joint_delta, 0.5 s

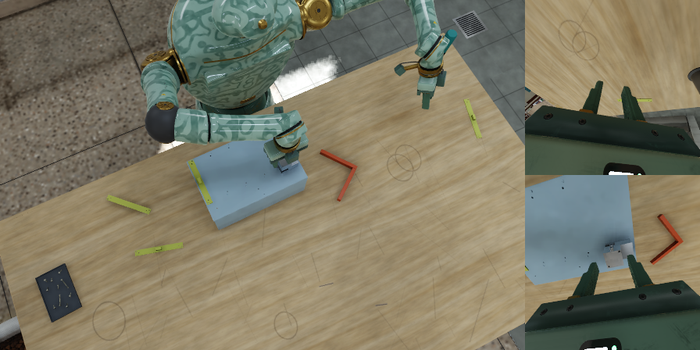R joints 145 14 -112 97 153 -92 98, 489 -27 212, 1 0 -100, -1 100 0, 52. L joints 71 91 -41 117 114 -101 -79, 490 473 163, 37 9 -93, -65 73 -19, 34. Torso joints 172. Base. Camera 862 -271 1384, -29 13 -95, 43 90 0

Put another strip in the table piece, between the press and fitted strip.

R560645541585503429514500 L474396478306340438549510 T501
